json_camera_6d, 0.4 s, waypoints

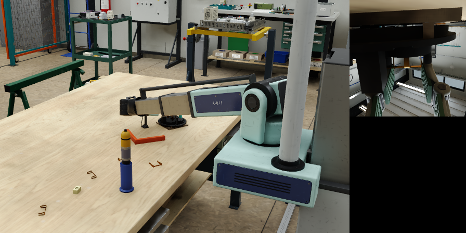R -14 -34 2058, 84 2 54, -51 -30 81, 36. Base. Camera 1488, 2 -94 -34
{"arm": {"position": [-0.014, -0.034, 2.058], "rotation": [-0.178, 0.954, 0.240, -0.511, -0.299, 0.806], "gripper": 0.036}, "base": [0.000, 0.000, 0.000]}

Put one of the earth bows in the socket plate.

{"arm": {"position": [-0.014, -0.029, 2.060], "rotation": [-0.178, 0.954, 0.241, -0.511, -0.299, 0.806], "gripper": 0.031}, "base": [0.000, 0.000, 0.000]}
